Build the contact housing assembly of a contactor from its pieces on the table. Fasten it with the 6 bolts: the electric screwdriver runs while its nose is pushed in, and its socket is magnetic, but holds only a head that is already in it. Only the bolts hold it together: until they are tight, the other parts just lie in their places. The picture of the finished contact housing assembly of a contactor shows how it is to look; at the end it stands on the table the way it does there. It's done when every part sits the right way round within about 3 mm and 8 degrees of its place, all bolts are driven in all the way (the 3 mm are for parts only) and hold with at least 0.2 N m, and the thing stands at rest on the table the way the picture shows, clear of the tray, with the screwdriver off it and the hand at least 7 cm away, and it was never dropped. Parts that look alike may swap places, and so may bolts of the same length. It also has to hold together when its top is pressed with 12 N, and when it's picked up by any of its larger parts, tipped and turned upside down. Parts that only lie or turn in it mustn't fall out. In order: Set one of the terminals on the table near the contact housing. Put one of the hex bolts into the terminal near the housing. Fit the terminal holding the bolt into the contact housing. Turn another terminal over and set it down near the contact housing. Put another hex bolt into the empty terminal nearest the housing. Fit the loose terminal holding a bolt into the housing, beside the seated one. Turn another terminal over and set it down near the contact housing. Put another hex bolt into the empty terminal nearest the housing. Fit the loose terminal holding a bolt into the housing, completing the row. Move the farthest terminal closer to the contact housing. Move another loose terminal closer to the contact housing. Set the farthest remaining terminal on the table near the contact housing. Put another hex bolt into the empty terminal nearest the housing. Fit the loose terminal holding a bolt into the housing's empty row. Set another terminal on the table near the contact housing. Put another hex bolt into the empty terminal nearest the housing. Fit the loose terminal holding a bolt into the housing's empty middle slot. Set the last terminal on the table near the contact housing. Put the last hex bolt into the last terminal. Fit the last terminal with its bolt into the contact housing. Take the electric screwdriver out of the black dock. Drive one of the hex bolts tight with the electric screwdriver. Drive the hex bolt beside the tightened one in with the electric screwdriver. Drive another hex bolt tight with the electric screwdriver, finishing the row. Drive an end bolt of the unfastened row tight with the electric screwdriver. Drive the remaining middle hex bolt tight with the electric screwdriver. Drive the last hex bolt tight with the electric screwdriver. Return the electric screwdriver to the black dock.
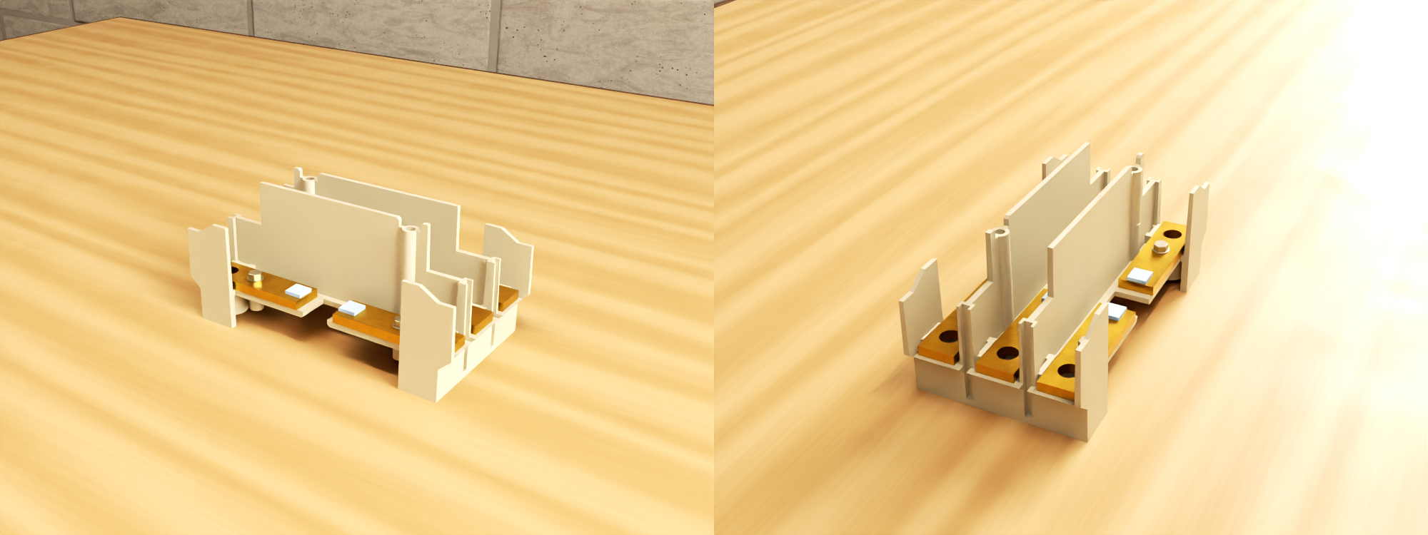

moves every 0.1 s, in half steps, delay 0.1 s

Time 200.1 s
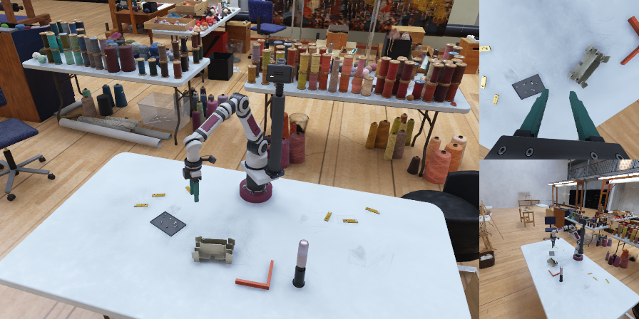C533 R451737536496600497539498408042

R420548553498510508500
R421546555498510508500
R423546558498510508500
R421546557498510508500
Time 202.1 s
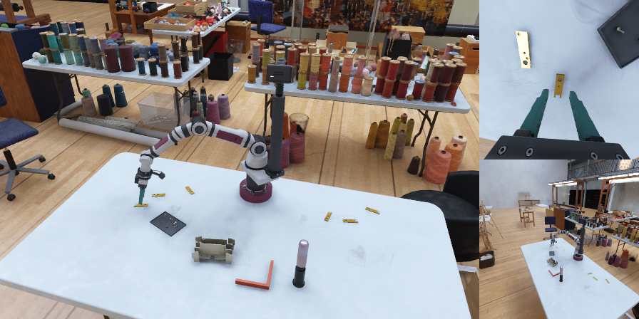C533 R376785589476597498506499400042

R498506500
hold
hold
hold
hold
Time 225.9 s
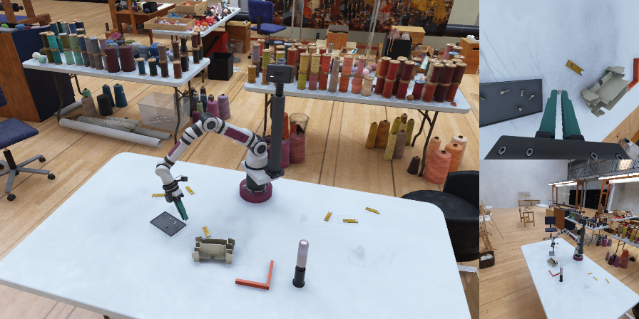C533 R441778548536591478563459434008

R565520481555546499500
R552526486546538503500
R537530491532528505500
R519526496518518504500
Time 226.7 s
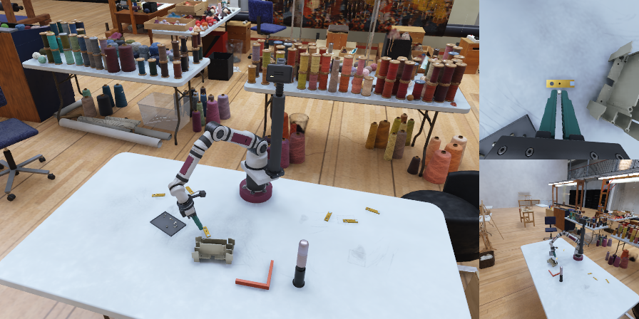C533 R457786544533594508530497405008

hold
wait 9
R506502501
R512506502
R520510504
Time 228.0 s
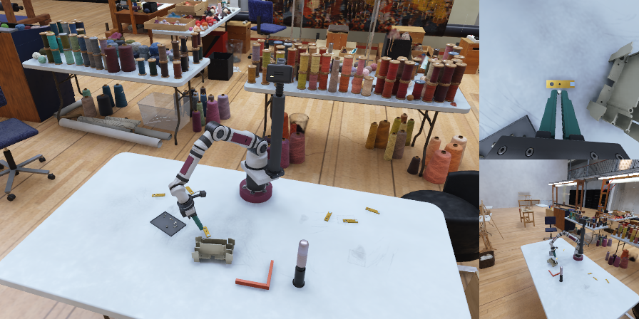C533 R457786544533594508530497405008

R525512505
R522514504
R512514502
R504512501500500498500
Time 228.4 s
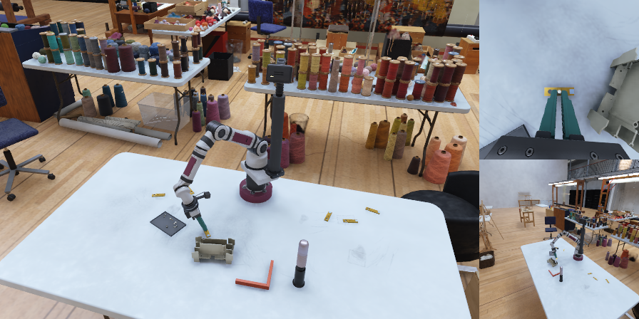C533 R462789545533594508530497405008

R502508500503500496500
R502506500503500495500
R504506501502500490500
R504508501503500486500
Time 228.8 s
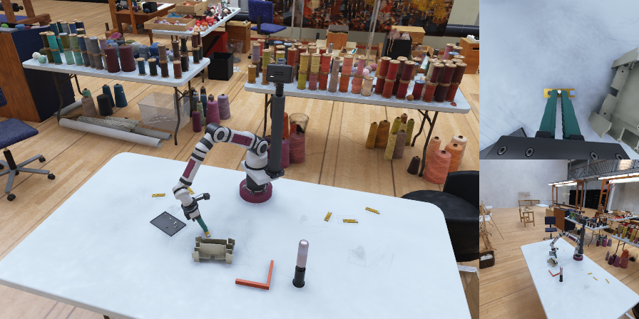C533 R462789545536593509530498405008

R504508501505502485500
R502504500505500485500
R500500500503500484500
R498502500503500484500
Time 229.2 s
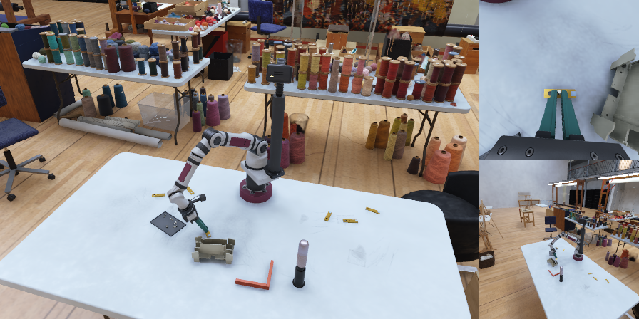C533 R463790545546588512530498405008

R498502500505500487500
R500502500504500491500
R500500500501500494500
hold
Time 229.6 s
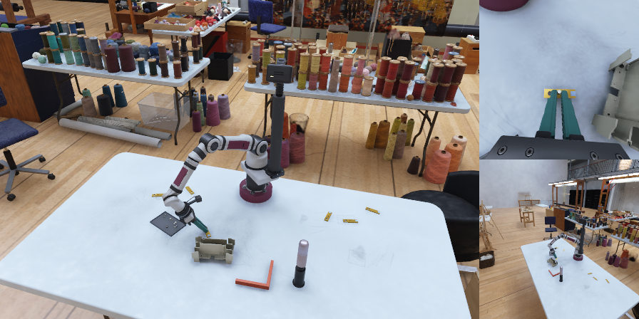C533 R462790545554583514529498404008

hold
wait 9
R500500500500500500514
R500500500500500500507
hold
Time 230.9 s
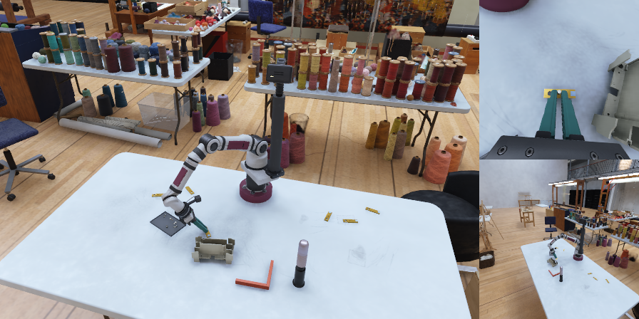C533 R462790545554583514529497404011

hold
hold
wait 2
R500496500
R500490500500500500540
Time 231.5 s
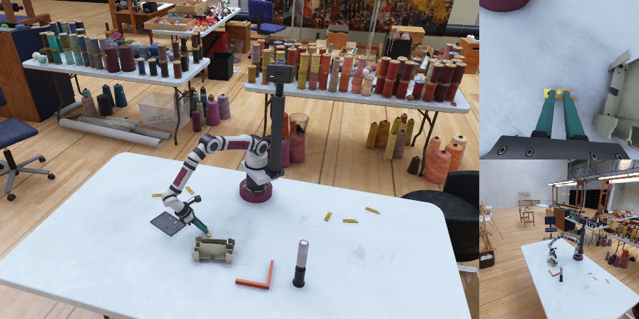C533 R462790545554583514529497404015

R500480502501500504540
R500474502502498511540
R500476500499494522540
R502482500497492532540
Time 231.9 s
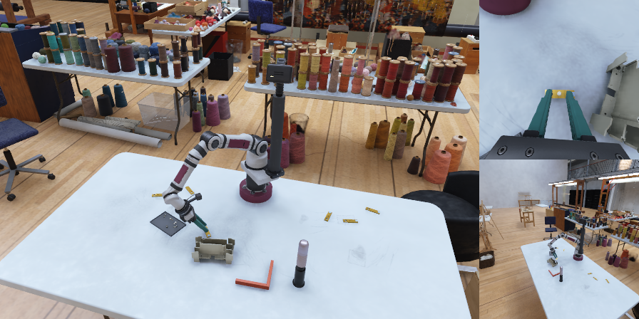C533 R462786545549586515530500405042

R500490502493492542530
R500496500491492545500
R500498498485492544500
R501500496481492541500
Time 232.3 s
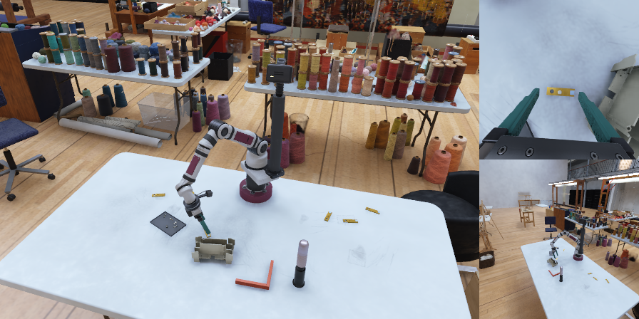C533 R462785545525596513534504406080

R503506496483494531500
R503512496485498521500
R502512498492498511500
R500508498
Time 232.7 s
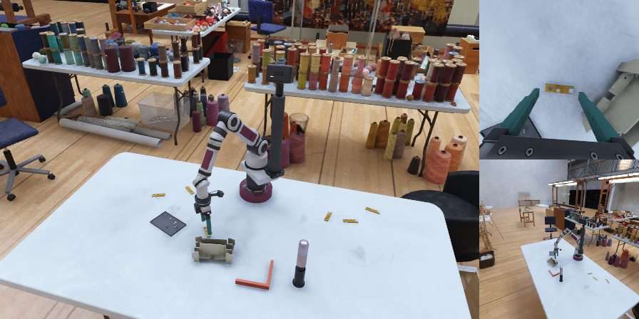C533 R462786544502600502538501407080

R500506500500500500500
hold
hold
hold
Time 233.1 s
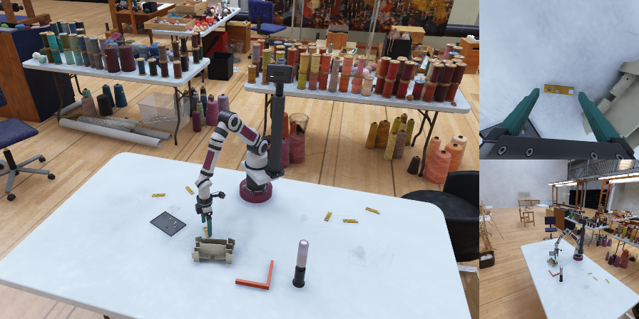C533 R462788544501600500538500407080

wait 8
R500504500
R500510500500502500500
R500518500
R498526500500504502500
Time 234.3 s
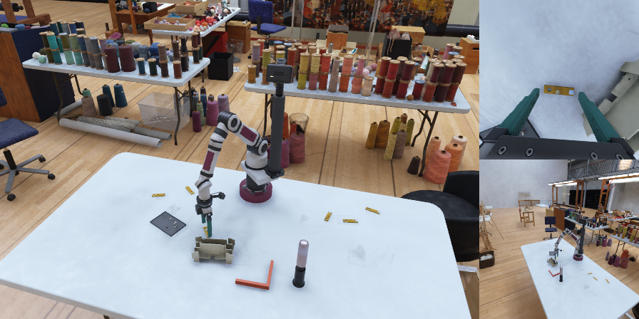C533 R462789544501600500537500407080

R498524500
R500518500
hold
R500504500
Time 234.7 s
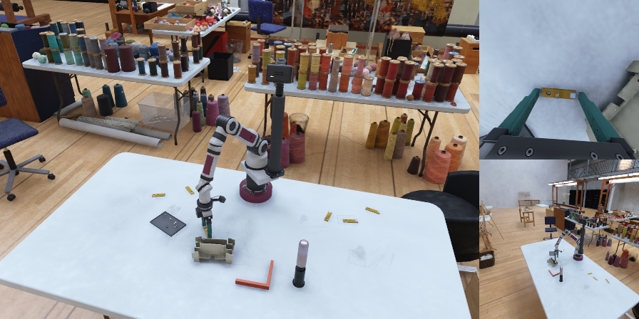C533 R462793544500600500536500407080

hold
R500500500500500500480
hold
hold
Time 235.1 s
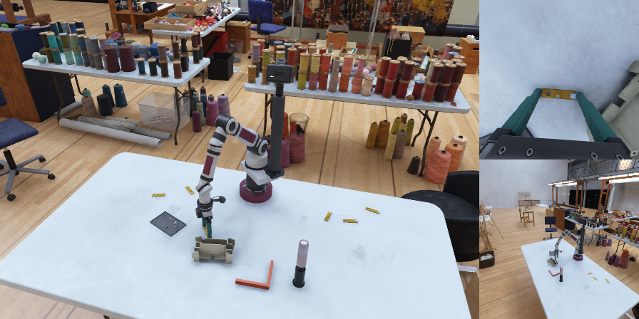C533 R462794544500600500536500407068

hold
hold
hold
R500500500500500500490
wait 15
R500498500
R500494500
R498482498500498500500
R497466493500492500500
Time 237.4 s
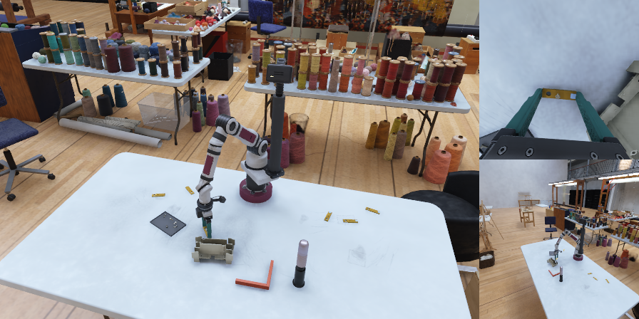C533 R462793544500600500536500407067

R497446483500478498500
R498428469500460498500
R498420453500438500500
R496422438500420500500
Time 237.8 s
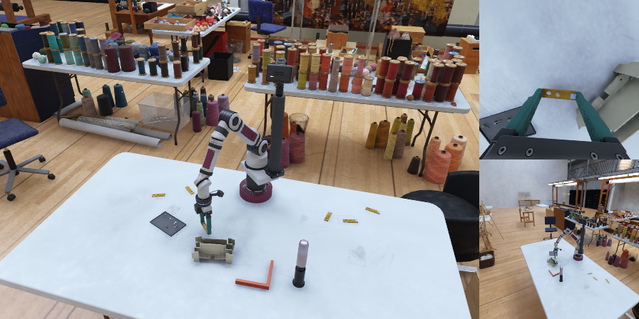C533 R462783541500600500549500413067

R498432428500408500500
R501448425500402500500
R504470433498412500500
R503496445498432500500
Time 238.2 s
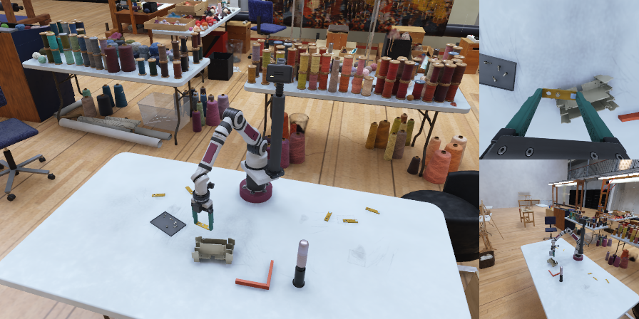C533 R461769528500600501591500458067

R503510464498458500500
R504512482498480500500
R501508496
R500504500
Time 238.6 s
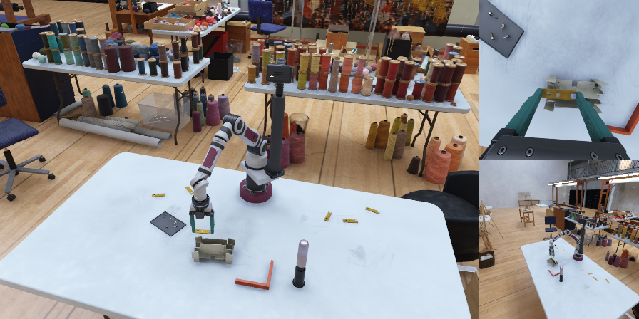C533 R462769520500600500600500491067

hold
hold
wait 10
R500504500
R500508502500498500500
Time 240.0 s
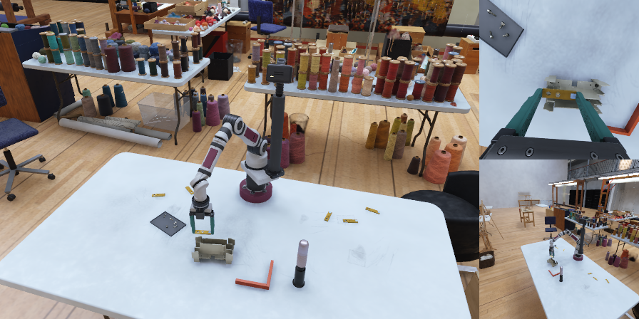C533 R462770520500600500600500491067

R500514502
R500518502
R500522500
R500524500
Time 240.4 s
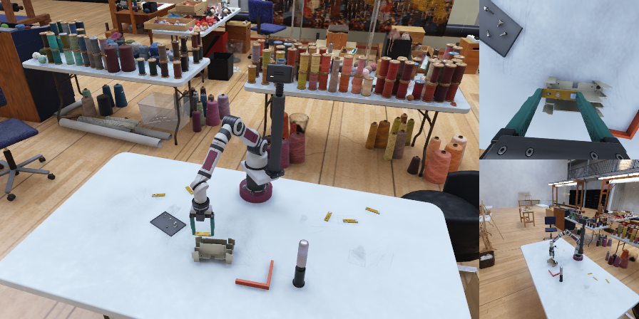C533 R462773520500600500600500492067

R502522498
R500520498
R500518498
R498520498
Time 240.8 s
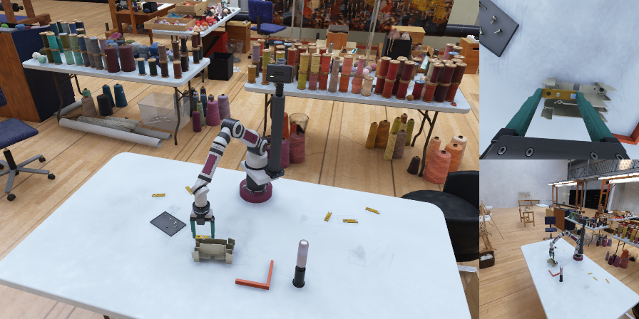C533 R462777520500600500600500492067

R500522498
R500528500
R498530500
R498528500
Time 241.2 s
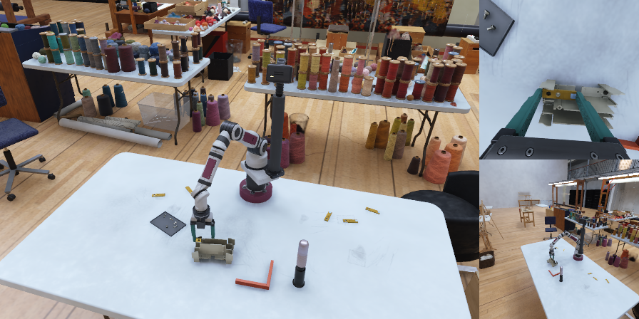C533 R462783520500600500600500492067

R498520500
R500512500
R500508500
R502506500
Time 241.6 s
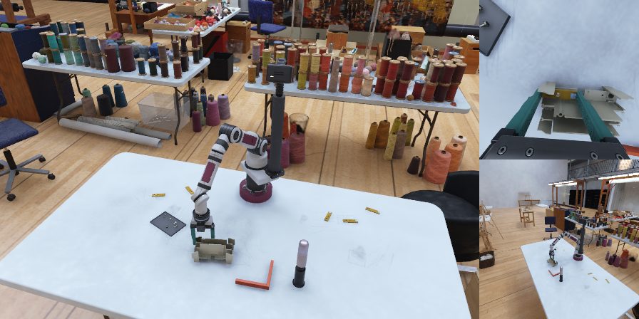C533 R462786520500600500600500492067

R502502502
R502504502
R501504504
hold
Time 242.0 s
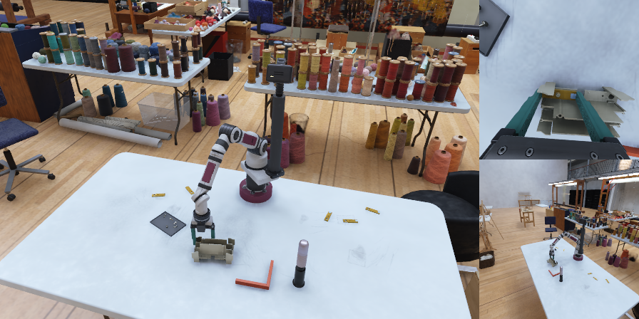C533 R462787520500600499600500492067

hold
hold
hold
hold
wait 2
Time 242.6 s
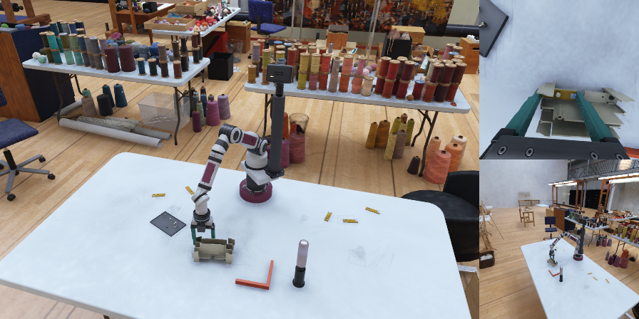C533 R462787520500600500600500492067

hold
hold
hold
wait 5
R500500500
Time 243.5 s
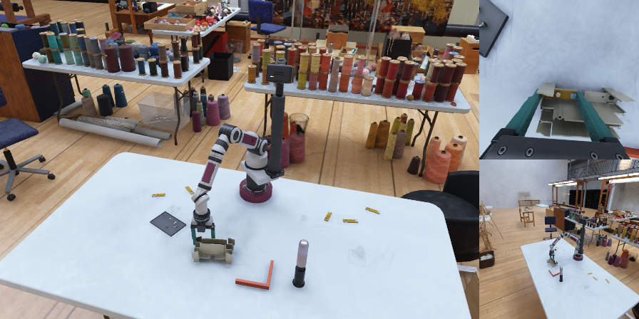C533 R462787520500600500600500492067

R500502498502500502500
hold
hold
R500502500
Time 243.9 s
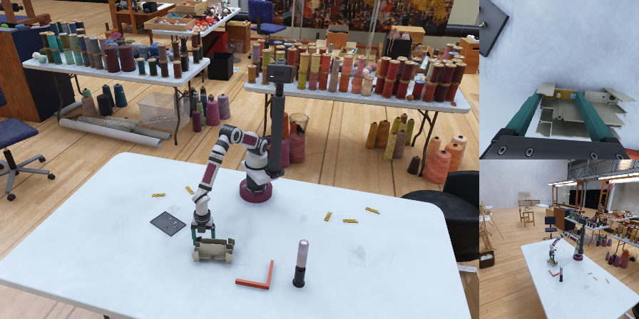C533 R462788520499600500600501492067

hold
R498502500
hold
R500500500
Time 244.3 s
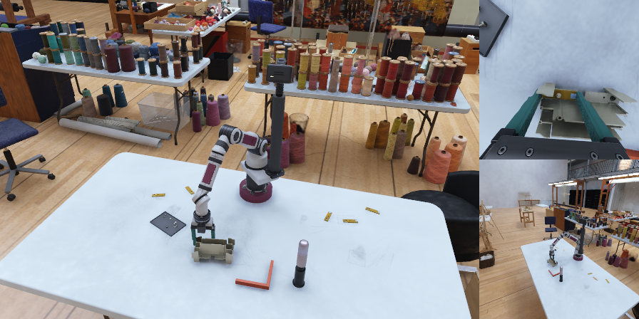C533 R462788520500600500600500492067

hold
hold
hold
hold
hold
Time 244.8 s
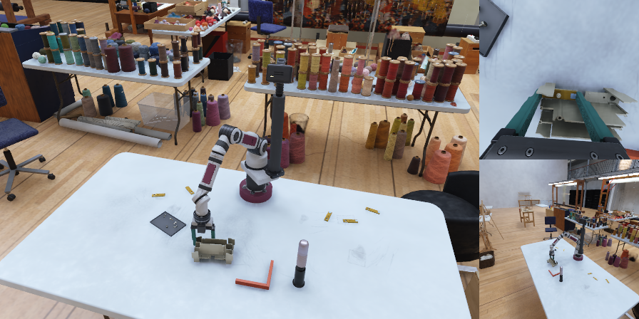C533 R462788520499600500600501492067

hold
hold
hold
hold
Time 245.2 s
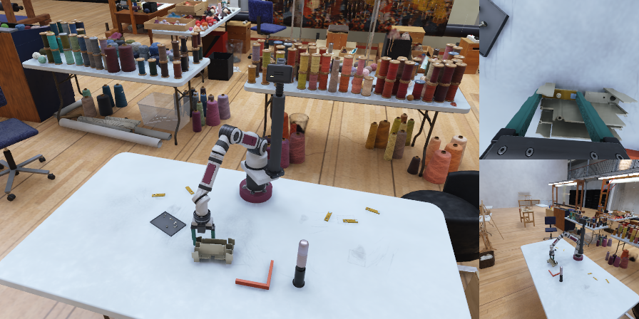C533 R462788520499600500600501492067

hold
hold
hold
hold
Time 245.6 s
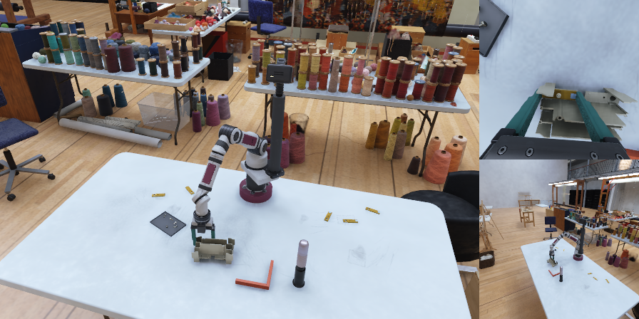C533 R462788520499600500600501492067

hold
hold
hold
hold
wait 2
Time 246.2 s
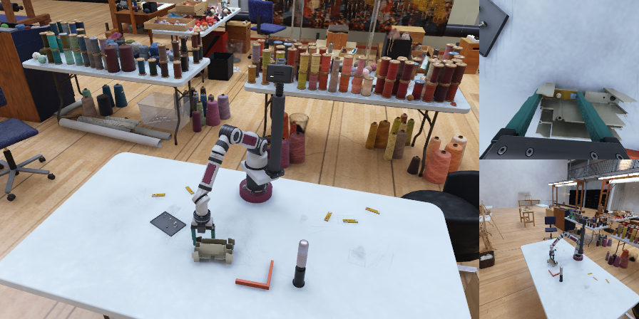C533 R462788520499600500600501492067

hold
hold
hold
hold
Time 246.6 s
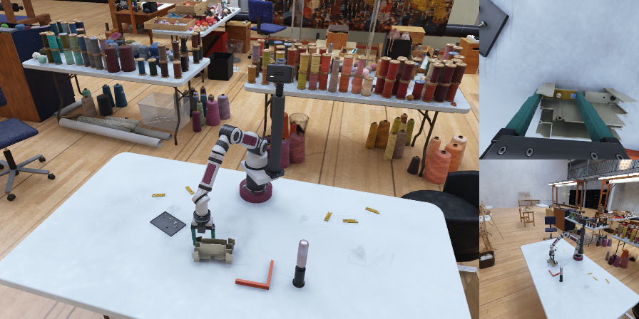C533 R462788520499600500600501492067

hold
hold
hold
hold
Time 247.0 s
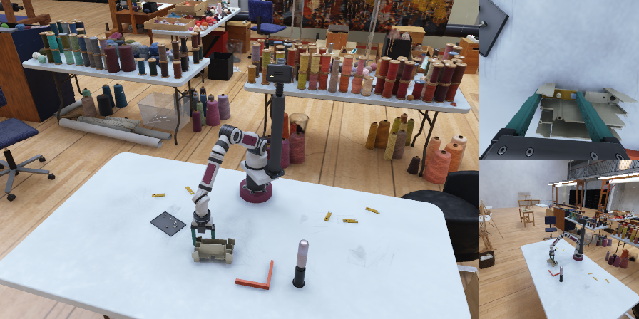C533 R462788520499600500600501492067

hold
hold
hold
hold
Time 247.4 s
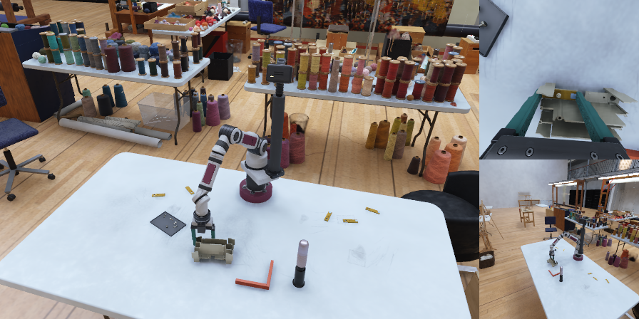C533 R462788520499600500600501492067

hold
hold
hold
hold
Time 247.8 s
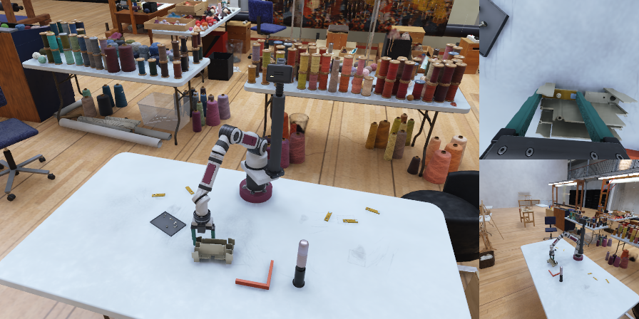C533 R462788520499600500600501492067

hold
hold
hold
hold
hold
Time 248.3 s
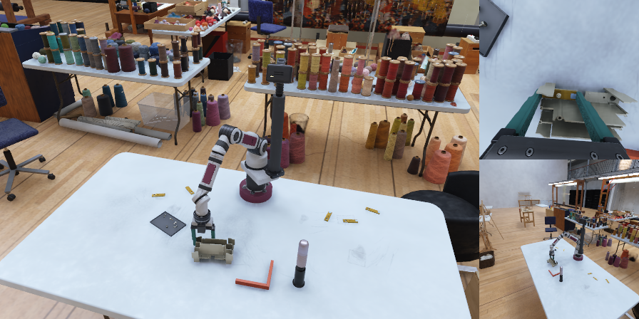C533 R462788520499600500600501492067

hold
hold
hold
hold
